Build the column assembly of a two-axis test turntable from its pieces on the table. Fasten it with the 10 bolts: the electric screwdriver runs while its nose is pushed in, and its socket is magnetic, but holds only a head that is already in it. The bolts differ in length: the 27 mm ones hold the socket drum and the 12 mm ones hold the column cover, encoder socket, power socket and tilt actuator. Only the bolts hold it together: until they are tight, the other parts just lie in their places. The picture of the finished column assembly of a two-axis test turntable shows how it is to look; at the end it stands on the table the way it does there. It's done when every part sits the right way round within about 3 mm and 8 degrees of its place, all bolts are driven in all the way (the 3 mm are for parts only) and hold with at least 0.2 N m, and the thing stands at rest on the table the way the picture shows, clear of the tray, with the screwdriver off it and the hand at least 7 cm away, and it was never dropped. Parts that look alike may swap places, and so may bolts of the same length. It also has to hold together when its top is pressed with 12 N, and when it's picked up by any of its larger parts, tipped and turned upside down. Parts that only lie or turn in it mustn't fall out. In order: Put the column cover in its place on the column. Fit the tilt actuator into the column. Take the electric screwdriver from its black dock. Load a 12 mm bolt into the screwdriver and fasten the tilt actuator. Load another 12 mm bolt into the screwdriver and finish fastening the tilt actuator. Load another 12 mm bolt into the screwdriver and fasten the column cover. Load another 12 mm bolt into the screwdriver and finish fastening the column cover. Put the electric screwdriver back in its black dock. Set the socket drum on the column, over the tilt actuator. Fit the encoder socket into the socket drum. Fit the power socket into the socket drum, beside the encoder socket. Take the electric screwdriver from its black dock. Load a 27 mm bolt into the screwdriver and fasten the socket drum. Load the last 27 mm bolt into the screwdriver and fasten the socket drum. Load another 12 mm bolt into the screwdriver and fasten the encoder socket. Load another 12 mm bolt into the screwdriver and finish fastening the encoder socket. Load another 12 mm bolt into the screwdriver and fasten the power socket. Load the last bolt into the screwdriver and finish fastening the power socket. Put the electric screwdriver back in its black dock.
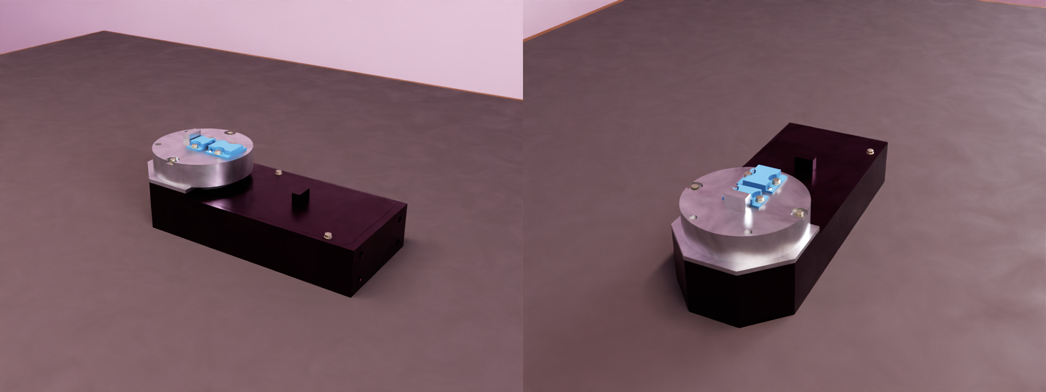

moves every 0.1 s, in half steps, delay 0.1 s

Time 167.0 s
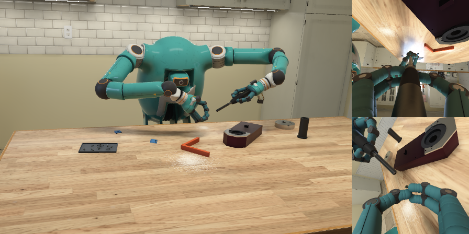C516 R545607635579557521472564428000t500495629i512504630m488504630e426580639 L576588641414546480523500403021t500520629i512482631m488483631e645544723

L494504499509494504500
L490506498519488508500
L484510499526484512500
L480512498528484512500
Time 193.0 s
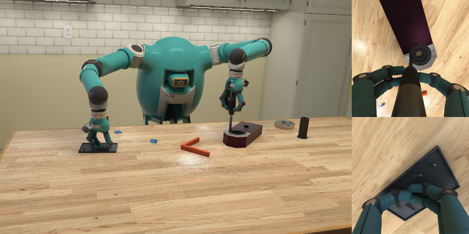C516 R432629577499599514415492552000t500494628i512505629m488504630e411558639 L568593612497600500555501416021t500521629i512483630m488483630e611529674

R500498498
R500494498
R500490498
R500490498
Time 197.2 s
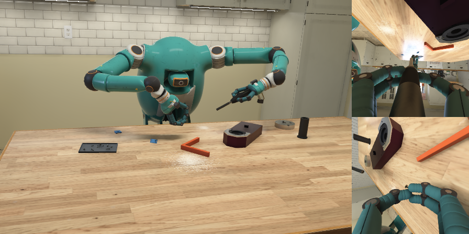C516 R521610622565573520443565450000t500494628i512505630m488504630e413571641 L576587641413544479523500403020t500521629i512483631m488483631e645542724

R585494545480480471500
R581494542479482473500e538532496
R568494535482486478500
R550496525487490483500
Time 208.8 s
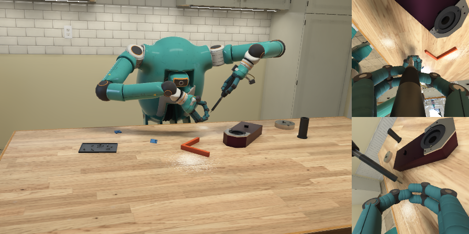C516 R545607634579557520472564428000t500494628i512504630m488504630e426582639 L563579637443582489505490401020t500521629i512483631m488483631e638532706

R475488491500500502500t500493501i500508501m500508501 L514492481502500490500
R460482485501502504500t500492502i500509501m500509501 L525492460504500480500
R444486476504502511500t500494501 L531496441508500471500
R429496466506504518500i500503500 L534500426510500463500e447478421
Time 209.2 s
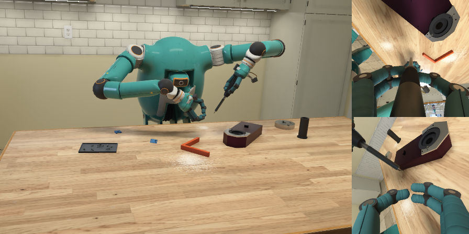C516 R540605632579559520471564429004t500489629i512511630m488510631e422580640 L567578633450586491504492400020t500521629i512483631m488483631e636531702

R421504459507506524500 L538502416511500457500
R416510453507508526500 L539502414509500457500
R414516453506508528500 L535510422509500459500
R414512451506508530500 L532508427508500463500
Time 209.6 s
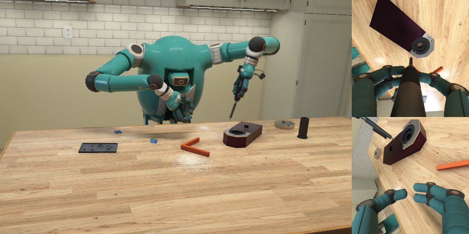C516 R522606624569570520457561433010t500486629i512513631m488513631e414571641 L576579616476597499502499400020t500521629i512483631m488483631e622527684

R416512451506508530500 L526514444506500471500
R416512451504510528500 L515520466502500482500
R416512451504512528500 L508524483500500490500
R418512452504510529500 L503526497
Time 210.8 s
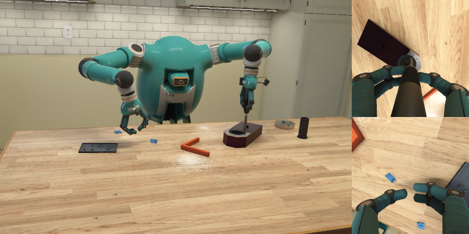C516 R465615591518597514414523454010t500486629i512514631m488513631e407556641 L582588603499600504503504400020t500521629i512483631m488484631e608530671

R420510452496512528500
R421518457495512525500
R434520463495510522500
R453524473496508518500
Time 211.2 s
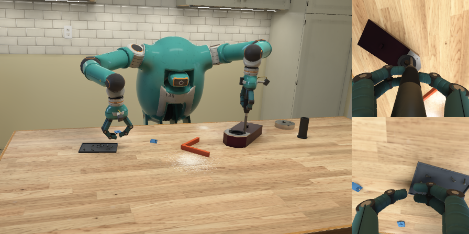C516 R446618581499599511407504463010t500486629i512514631m488513631e410555639 L582588603499600504503504400020t500521629i512483631m488484631e608530671

R473528482497504512500
R487530493
R496526499
R500518500
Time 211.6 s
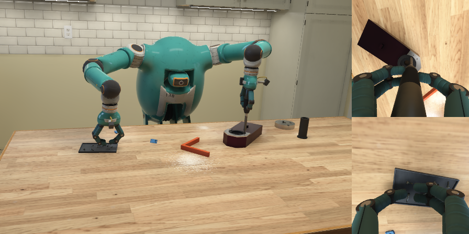C516 R438624577491599510406495466010t500486629i512514631m488513631e413557638 L582588603499600504503504400020t500521629i512483631m488484631e608530671

R500510500
R500504500
hold
hold
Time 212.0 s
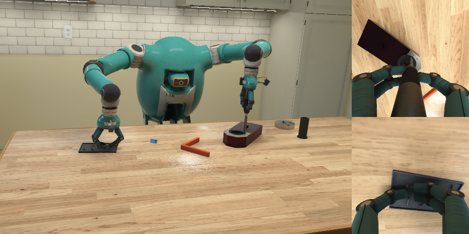C516 R438627577491599510406495466010t500486629i512514631m488513631e413559638 L582588603499600504503504400020t500521629i512483631m488484631e608530671

hold
hold
R500500500
hold
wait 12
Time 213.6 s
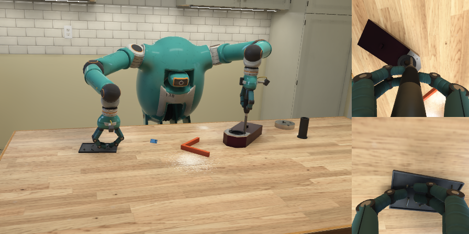C516 R438627576491599510406495466010t500486629i512514631m488513631e413559638 L582588603499600504503504400020t500521629i512483631m488484631e608531671

hold
hold
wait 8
Lt500487493
L498498498
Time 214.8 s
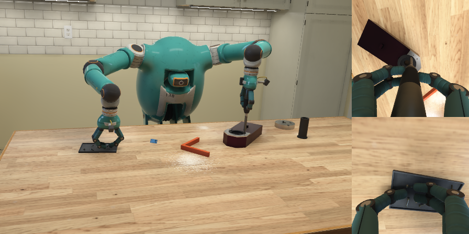C516 R438627576491599510406495466010t500486629i512514631m488513631e413559638 L582588603499600504503504400020t500521629i512483631m488484631e608531671

L499498496
L499500496
L500502498
L500504500
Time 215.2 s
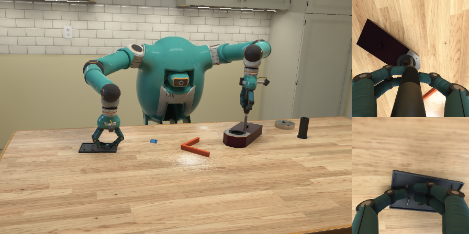C516 R438627576491599510406495466010t500486629i512514631m488513631e413559638 L582588602499600504503504400020t500521629i512483631m488484631e607531671

L500504500e502494502
Re498494500 L500504500
L502502502e503500503
Re502488500 L498492500498500502500
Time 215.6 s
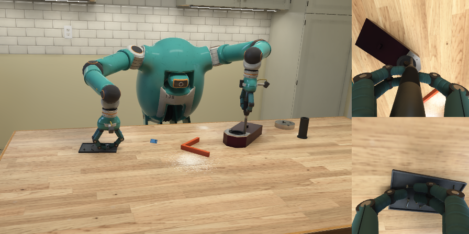C516 R438626576491599510406495466010t500486629i512514631m488513631e413559638 L582589602499600504503504400020t500521629i512483631m488484631e607530671

hold
Lt500487494
hold
hold
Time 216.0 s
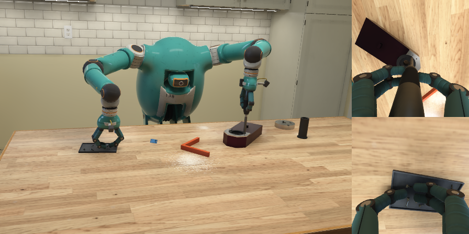C516 R438627577491599510406495466010t500486629i512514631m488513631e413558638 L582589602498600503503503400020t500521629i512483630m488484630e607529671

hold
hold
hold
hold
hold
hold
hold
Lm500512494
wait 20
L500498500
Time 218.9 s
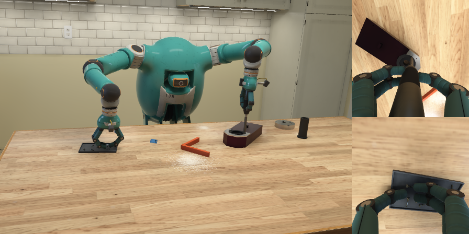C516 R438627577491599510406495466010t500486629i512514631m488513631e413558638 L582589602498600503503503400020t500521629i512483630m488484630e607529671

L500492500
L502492500
L502494502t500487494m500512493
L501498504
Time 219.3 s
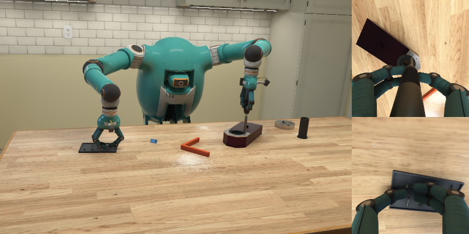C516 R438627576491599510406495466010t500486629i512514631m488513631e413558638 L582588603498600503503503400020t500521629i512483631m488484631e607529671

L500502502
L500504500
L500504500
hold
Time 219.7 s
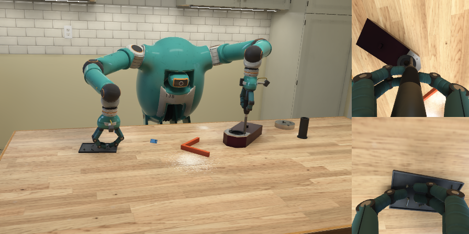C516 R438627576491599510406495466010t500486629i512514631m488513631e413558638 L582589603498600503503503400020t500521629i512483631m488484630e608529672

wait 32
L500498498
L500494498
L500492500
L498494500
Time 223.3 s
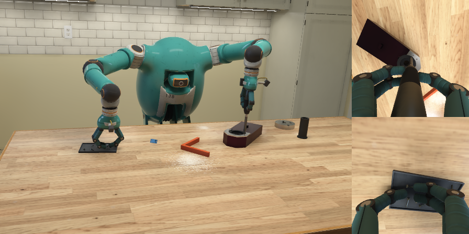C516 R438627576491599510406495466010t500486629i512514631m488513631e413558638 L582588603498600503503504400020t500521629i512483631m488484630e608529671

L498498498
L500502498
L500504500
L500504502
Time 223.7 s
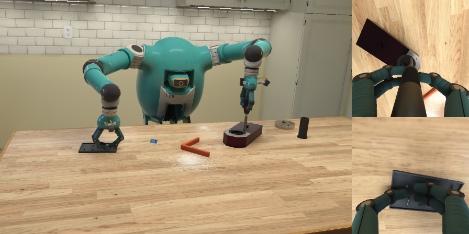C516 R438627576491599510406495466010t500486629i512514631m488513631e413558638 L582589602498600503503503400020t500521629i512483631m488484630e608529671

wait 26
Lm500511494
hold
hold
hold
hold
hold
hold
hold
hold
hold
L500496498
L500492498t500487493
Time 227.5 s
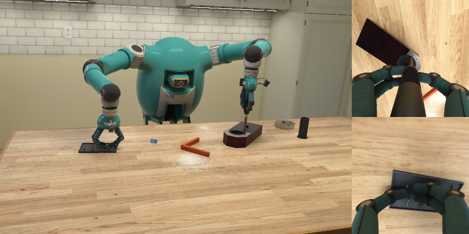C516 R438627577491599510406495466010t500486629i512514631m488513631e413558638 L582589603498600503503503400020t500521629i512483631m488484630e608529671

hold
hold
L500502500
L500504500
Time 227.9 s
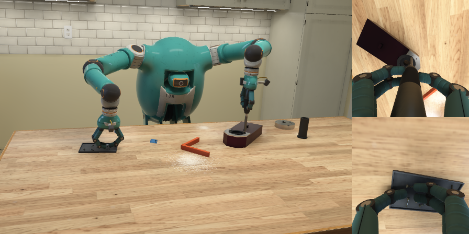C516 R438627576491599510406495466010t500486629i512514631m488513631e413558638 L582588602498600503503503400020t500521629i512483631m488484631e608529671

L500504500
L500502500
hold
hold
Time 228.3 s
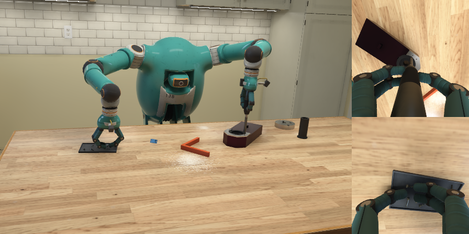C516 R438627576491599510406495466010t500486629i512514631m488513631e413558638 L582589602498600503503503400020t500521629i512483631m488484631e608530671

hold
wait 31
L500500500
L500502500
hold
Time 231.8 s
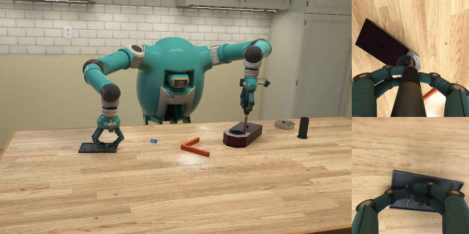C516 R438627576491599510406495466010t500486629i512514631m488513631e413558638 L582589602498600503503503400020t500521629i512483631m488484630e608530671

hold
hold
hold
hold
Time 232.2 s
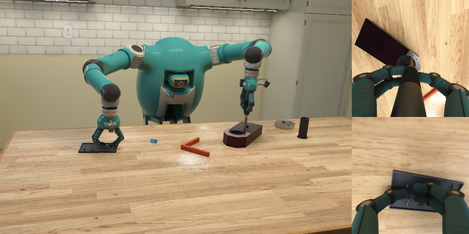C516 R438627576491599510406495466010t500486629i512514631m488513631e413558638 L582590602498600503503503400020t500521629i512483631m488484630e608530671

hold
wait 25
L500504500
L500510502
L500512502
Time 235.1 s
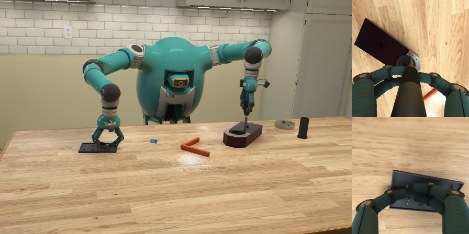C516 R438627576491599510406495466010t500486629i512514631m488513631e413558638 L582590602498600503503503400020t500521629i512483631m488484630e608530671

L500510500
L500512500
hold
hold
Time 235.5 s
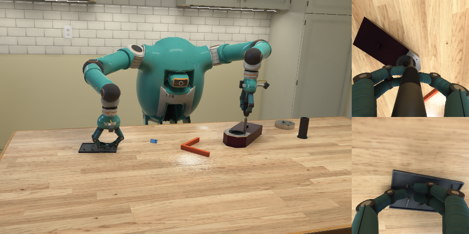C516 R438627577491599510406495466010t500486629i512514631m488513631e413558638 L582591603498600503503503400020t500521629i512483630m488484630e608531671

hold
Le504516499
L502512500
hold
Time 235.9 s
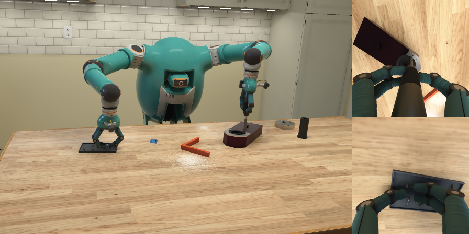C516 R438627577491599510406495466010t500486629i512514631m488513631e413558638 L582591603498600503503503400020t500521629i512483630m488484630e608532671

hold
L500512500
hold
L502512500
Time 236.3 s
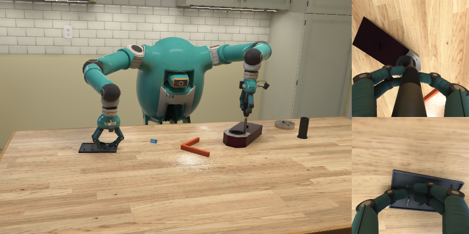C516 R438627577491599510406495466010t500486629i512514631m488513631e413558638 L582592603498600503503503400020t500521629i512483630m488484630e608533671

L502512500
hold
L502514500
hold
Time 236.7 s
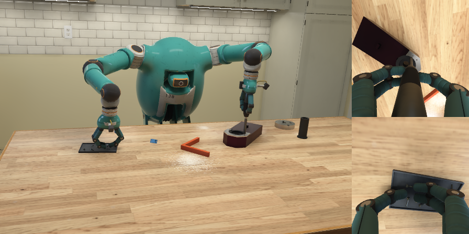C516 R438627577491599510406495466010t500486629i512514631m488513631e413558638 L582592603498600503503503400020t500521629i512483630m488484630e608533671

hold
hold
hold
L502514500m500511495
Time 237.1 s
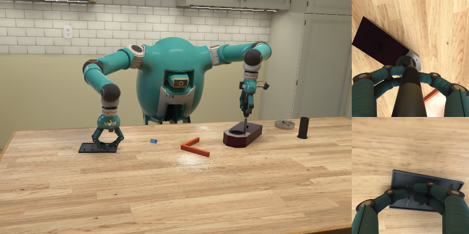C516 R438627577491599510406495466010t500486629i512514631m488513631e413558638 L582592603498600503503503400020t500521629i512483630m488484630e608533671

hold
hold
hold
hold
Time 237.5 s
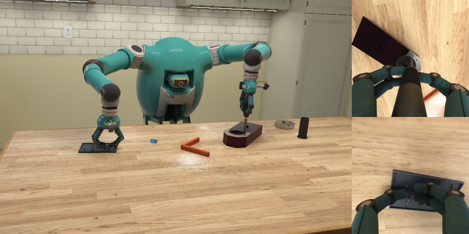C516 R438627577491599510406495466010t500486629i512514631m488513631e413558638 L582592603498600503503503400020t500521629i512483630m488484630e608533671

hold
L500514500
Li500512494
hold
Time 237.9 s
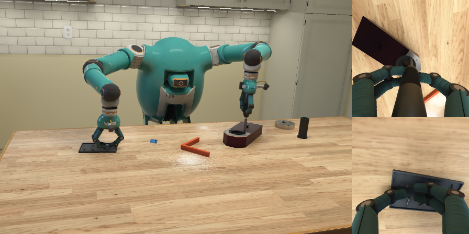C516 R438627577491599510406495466010t500486629i512514631m488513631e413558638 L582592603498600503503503400020t500521629i512483630m488484630e608533671

L502514500
hold
hold
hold
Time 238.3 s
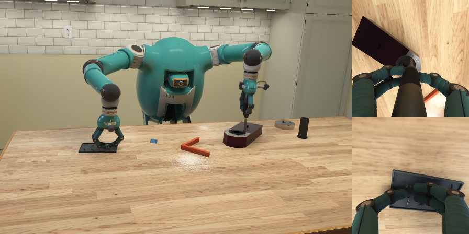C516 R438627577491599510406495466010t500486629i512514631m488513631e413558638 L582593603498600503503503400020t500521629i512483630m488484630e608533671

R500506500500502500500 L502514500
R500512500500504500500
R500512500
R502508498
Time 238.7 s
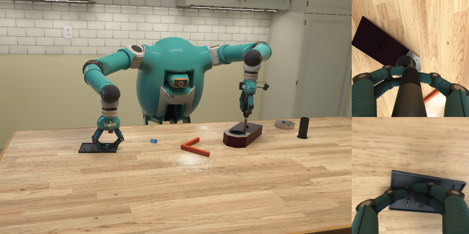C516 R438628577491599510405495468010t500486629i512514631m488513631e413559638 L582593603498600503503503400020t500521629i512483630m488484630e608533671

R502506498 L502514500
hold
hold
hold
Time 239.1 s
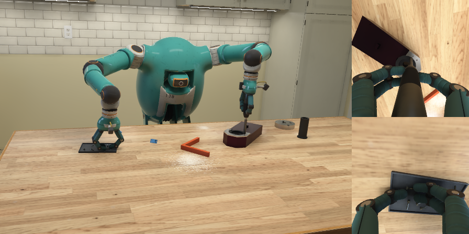C516 R438629577491599510405495468010t500486629i512513630m488513631e413559638 L582593603498600503503503400020t500521629i512483630m488484630e608533671

Rt500502500i500497500m500497499 L502516500
Ri500499500m500498499
R500502498500500500500t500504498i500498499m500497498
Rt500505498i500497499m500496498
